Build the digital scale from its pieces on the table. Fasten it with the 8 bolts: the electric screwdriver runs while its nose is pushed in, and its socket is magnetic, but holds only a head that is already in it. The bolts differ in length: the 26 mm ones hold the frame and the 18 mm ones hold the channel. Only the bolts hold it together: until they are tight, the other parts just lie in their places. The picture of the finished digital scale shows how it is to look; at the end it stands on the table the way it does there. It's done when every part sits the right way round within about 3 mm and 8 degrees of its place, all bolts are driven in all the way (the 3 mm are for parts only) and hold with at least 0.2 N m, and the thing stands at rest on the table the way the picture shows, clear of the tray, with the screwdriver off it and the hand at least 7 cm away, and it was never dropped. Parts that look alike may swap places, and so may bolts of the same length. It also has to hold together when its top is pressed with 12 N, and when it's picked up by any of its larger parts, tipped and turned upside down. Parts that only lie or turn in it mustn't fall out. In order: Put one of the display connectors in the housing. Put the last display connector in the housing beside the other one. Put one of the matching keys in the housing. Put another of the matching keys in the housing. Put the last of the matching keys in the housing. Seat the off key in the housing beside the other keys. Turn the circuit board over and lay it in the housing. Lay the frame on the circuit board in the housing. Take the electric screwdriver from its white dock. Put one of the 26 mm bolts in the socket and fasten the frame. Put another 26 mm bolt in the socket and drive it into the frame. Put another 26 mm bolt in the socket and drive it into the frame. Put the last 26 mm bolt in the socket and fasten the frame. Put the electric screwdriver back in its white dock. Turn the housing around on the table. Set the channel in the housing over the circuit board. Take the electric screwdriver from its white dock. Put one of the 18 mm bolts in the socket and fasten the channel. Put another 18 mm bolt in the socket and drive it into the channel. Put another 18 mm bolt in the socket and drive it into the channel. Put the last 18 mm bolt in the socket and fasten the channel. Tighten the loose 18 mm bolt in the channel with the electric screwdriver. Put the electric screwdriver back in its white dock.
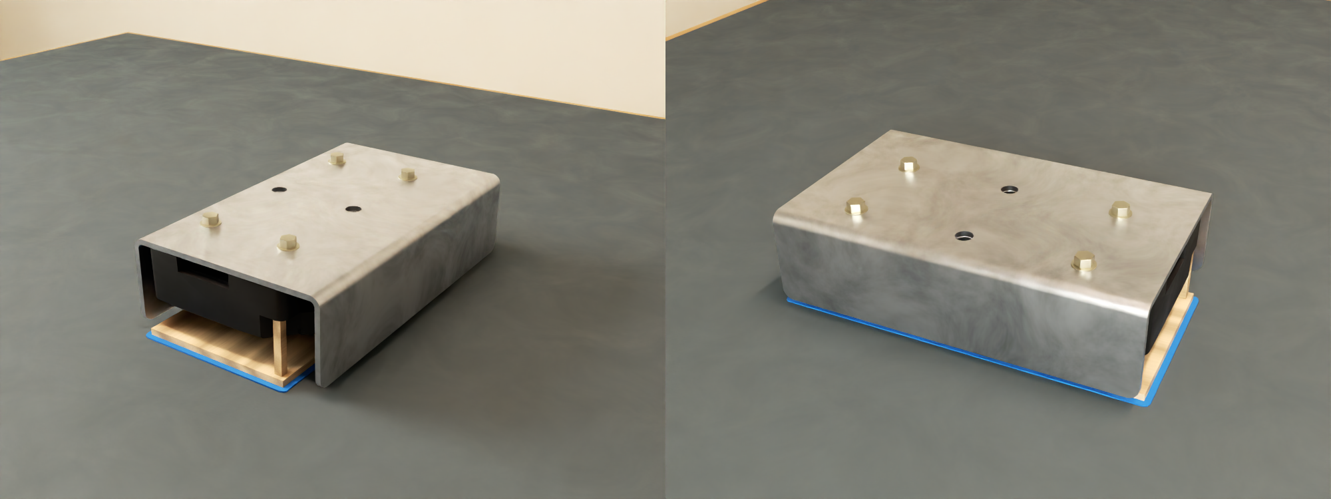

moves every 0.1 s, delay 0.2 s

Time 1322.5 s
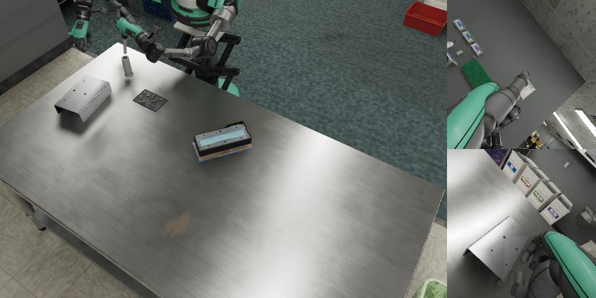C551 R342787638498600491477491403005t518532607i518561608m506543574r490540566l478539560e346767746 L412702593485467593591531526000t566405579i522456576m505458574r489461572l471457573e485767615

B501564501
B501566501
B501566501
B501564500
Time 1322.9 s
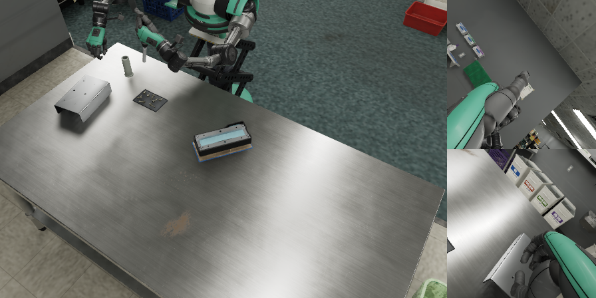C551 R366787622498600491477491403005t518532607i518561608m506543574r490540566l478539560e370767731 L436702578485467593591531526000t566405579i522456576m505458574r489461572l471457573e508767600

B500559500
B500554501
B500548501
B500540500
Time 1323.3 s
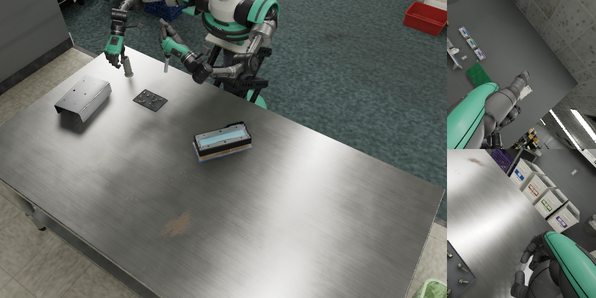C551 R388787607497600491478491403005t518532607i518561608m506543574r490540566l478539560e391767716 L459702563485467593591531526000t566405579i522456576m505458574r489461572l471457573e530767586

B500530500
B501520500
B501510500
hold
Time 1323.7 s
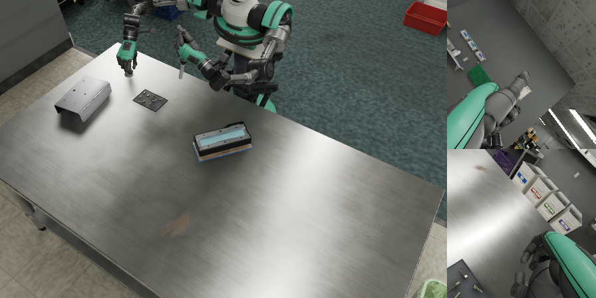C551 R400787600497600491478491403005t518532607i518561608m506543574r490540566l478539560e403767709 L471702555485467593591531526000t566405579i522456576m505458574r489461572l471457573e542767578

hold
hold
hold
hold
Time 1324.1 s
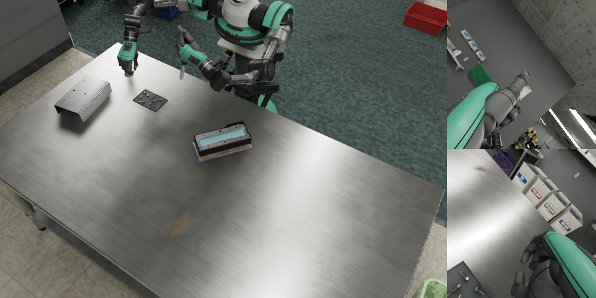C551 R400787600498600491477491403005t518532607i518561608m506543574r490540566l478539560e404767708 L470702556485467593591531526000t566405579i522456576m505458574r489461572l471457573e542767578

hold
hold
hold
hold
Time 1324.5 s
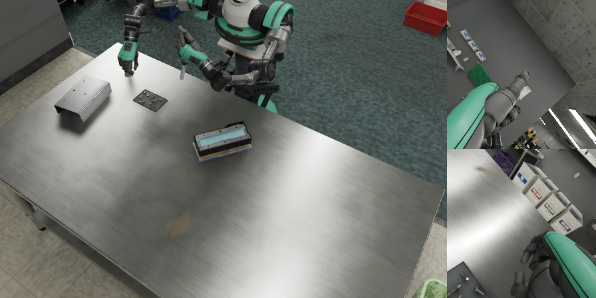C551 R400787599498600491478491403005t518532607i518561608m506543574r490540566l478539560e404767708 L470702555485467593591531526000t566405579i522456576m505458574r489461572l471457573e542767578

hold
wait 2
R500506501 L500505501
R500515501 L500514501
R501526500 L500526501
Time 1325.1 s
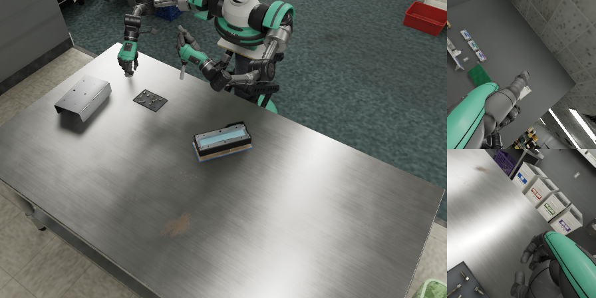C551 R400788600498600491478491403005t518532607i518561608m506543574r490540566l478539560e404768708 L470703555485467593591531526000t566405579i522456576m505458574r489461572l471457573e542768578

R501536500 L501536501
R500541500 L501542499
R500542499 L500543498
R500543500 L500543499
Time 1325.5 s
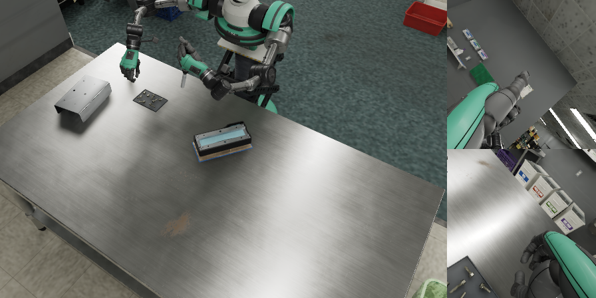C551 R400803599498600491478491403005t518532607i518561608m506543574r490540566l478539560e404771711 L470718555484466593591531527000t566405579i522456576m505458574r489461572l471457573e544778579

R501542501 L500542500
R501535501 L500535501e505513504
R501525501 L500524502
R500513501 L500513502
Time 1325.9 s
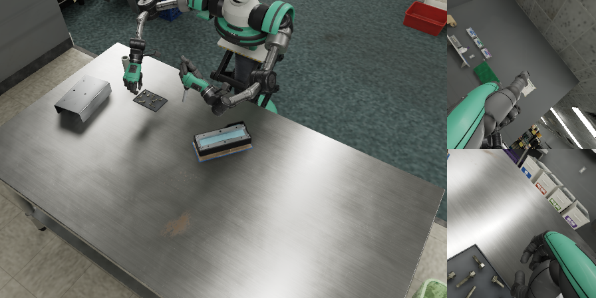C551 R400821599498600491478491403005t518532607i518561608m506543574r490540566l478539560e406776712 L470736555484466593591531527000t566405579i522456576m505458574r489461572l471457573e546786582

L500504501
hold
hold
hold
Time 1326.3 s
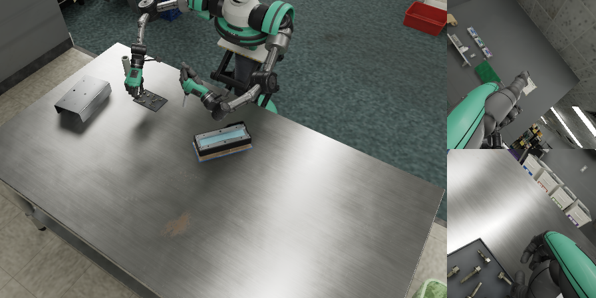C551 R400824599498600491478491403005t518532607i518561608m506543574r490540566l478539560e406777712 L470740555485467593591531526000t566405579i522456576m505458574r489461572l471457573e546787582

hold
hold
hold
hold
hold
hold
hold
hold
R501500500
hold
hold
hold
R500499501
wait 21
Rt500499500i500501500
R503504501502501500500t499496501i499504500
R506510501504502499500t499496500
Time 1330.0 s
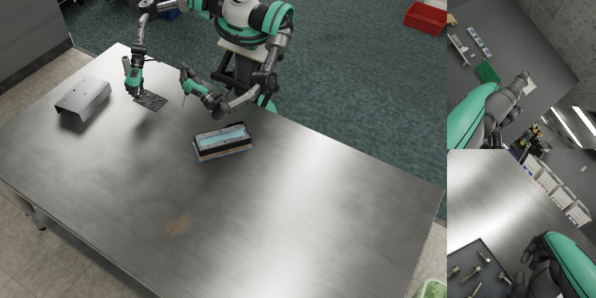C551 R400824599498600491478491403005t518532606i518562608m506543574r490540566l478539560e406777712 L470740555485467593591531526000t566405579i522456576m505458574r489461572l471457573e546787582

R508516502505503498500t500497500
R508520502505503498500e500503493
R505519502504502499500
R502514500
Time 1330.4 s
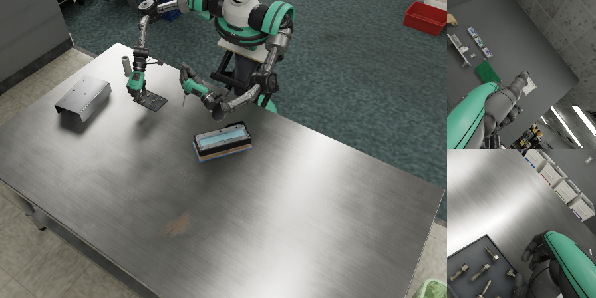C551 R403831600500600498474498404011t517528607i517565608m506543574r490540566l478539560e406779710 L470740555485467593591531526000t566405579i522456576m505458574r489461572l471457573e546787582

R501509500
hold
R500500501
hold
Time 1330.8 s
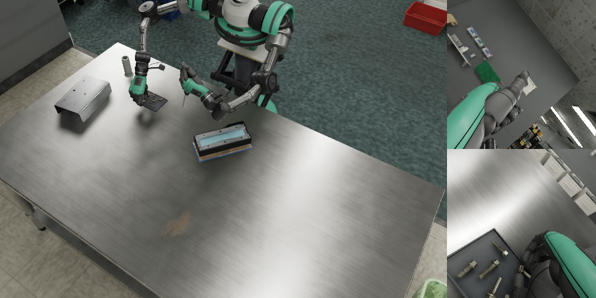C551 R403835600500600500473500404011t518528607i517565608m506543574r490540566l478539560e406780709 L470740555485467593591531526000t566405579i522456576m505458574r489461572l471457573e546787582

hold
hold
hold
R501500500
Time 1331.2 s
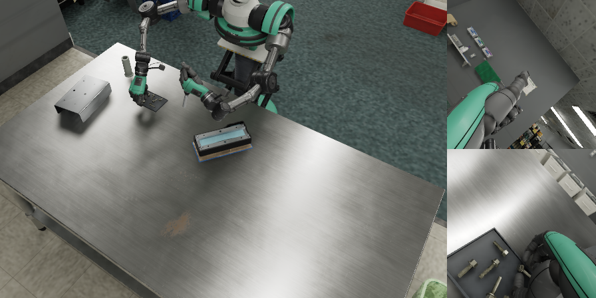C551 R403835601500600500473500404011t518528607i517565608m506543574r490540566l478539560e406780709 L470740555485467593591531526000t566405579i522456576m505458574r489461572l471457573e546787582

R500502500
R500503501
R500503501
R501503501
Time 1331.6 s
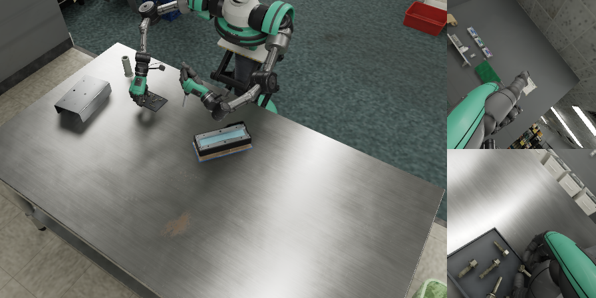C551 R403836601500600500473500404011t518528607i517565608m506543574r490540566l478539560e407781709 L470740555485467593591531526000t566405579i522456576m505458574r489461572l471457573e546787582

R500499501
hold
R500499500
hold
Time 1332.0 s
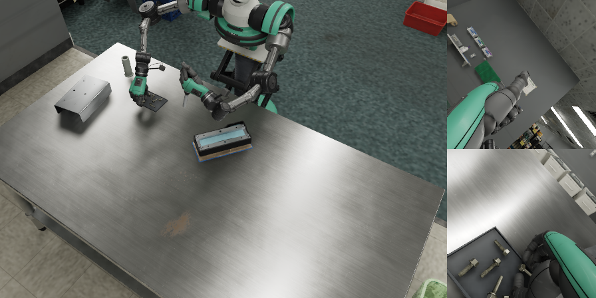C551 R403836601500600500473500404011t518528607i517565608m506543574r490540566l478539560e407781709 L470740555485467593591531526000t566405579i522456576m505458574r489461572l471457573e546787582

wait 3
Rt500502500i500498500
Rt500502499
Rt500504499i500497499m500500497r500501498l501501498
Rt500503499r500500497l501500497
Ri500498499m500500497r500500497l501500497
Rt500502499i500498499m500500497r500500497l500500498
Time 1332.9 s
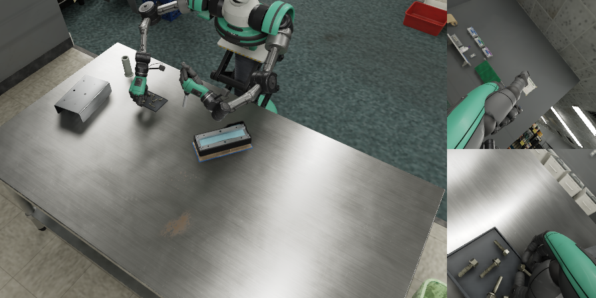C551 R403836601500600500473500404006t518532606i518563607m506543572r490540564l479539558e407781709 L470740555485467593591531526000t566405579i522456576m505458574r489461572l471457573e546787582

Rm500500497r500500497l500500498
Rt500501500i500498500m500500497r500501498l500501498
Rr500501498
Rt500501500m500501498l500501499
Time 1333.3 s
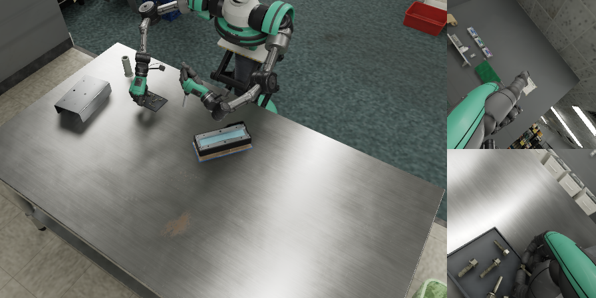C551 R403836601500600500473500404003t518534605i518561606m506544568r490540561l479539555e407781709 L470740555485467593591531526000t566405579i522456576m505458574r489461572l471457573e546787582

Rt500502500i500498500r500501499
hold
hold
Rt500502499i500498499
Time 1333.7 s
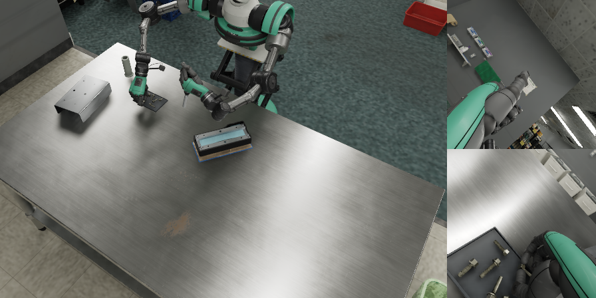C551 R403836601500600500473500404003t518534606i518560607m506544566r490541559l479540554e407781709 L470740555485467593591531526000t566405579i522456576m505458574r489461572l471457573e546787582

hold
hold
hold
hold
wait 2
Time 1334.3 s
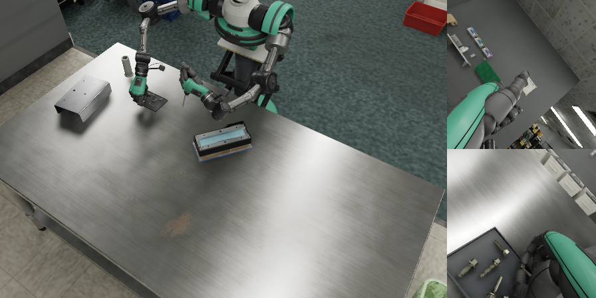C551 R403836601500600500473500404003t518534606i518560607m506544566r490542559l479540554e407781709 L470740555485467593591531526000t566405579i522456576m505458574r489461572l471457573e546787582

R501498501500498500500
R502496501500495500500
R504496502500490500500
R505498503500486500500
R505501503500486500500
R503503502500490500500
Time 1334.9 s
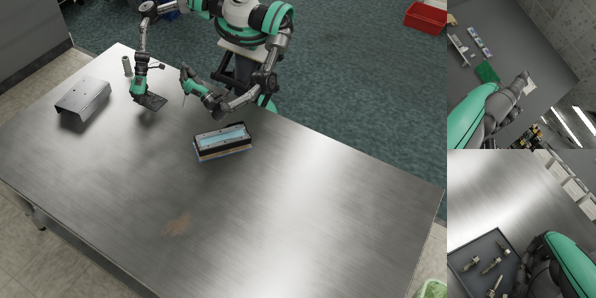C551 R405835601500600500484500401003t518535606i518560607m506544566r490542559l479540554e406780710 L470740555485467593591531526000t566405579i522456576m505458574r489461572l471457573e546787582

R502502502500495500500
hold
hold
R500500500
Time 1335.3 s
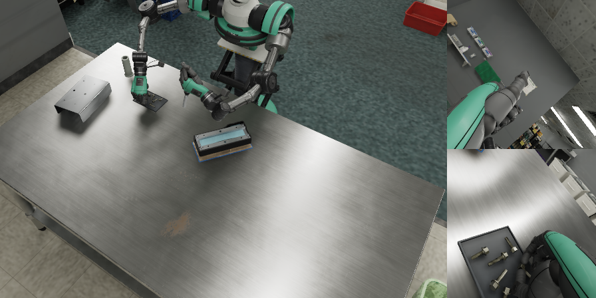C551 R406836602500600500496500400003t518535605i518560607m506544566r490542559l479540554e406780710 L470740555485467593591531526000t566405579i522456576m505458574r489461572l471457573e546787582

hold
hold
Rt500501500
Rt500501500i500499500
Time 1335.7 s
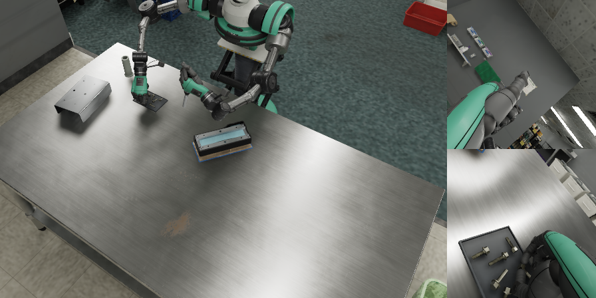C551 R406836602500600500496500400003t518535605i518560607m506544566r490542559l479540554e406780710 L470740555485467593591531526000t566405579i522456576m505458574r489461572l471457573e546787582

Rt500499500i500501500
Rt500498500i500502500
Rt500497501i500503500
Rt500496501i499504500m500500502r500500501l500500501
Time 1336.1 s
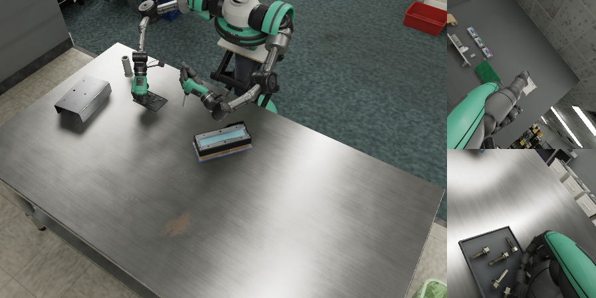C551 R406836602500600500496500400003t518534605i518560607m506544566r490542559l479540554e406780710 L470740555485467593591531526000t566405579i522456576m505458574r489461572l471457573e546787582

Rm500499505r500500502l500500502
Rt500497500m500499505r500500503
R500497501m500500505r500500503l500500502
R500492501m500500503
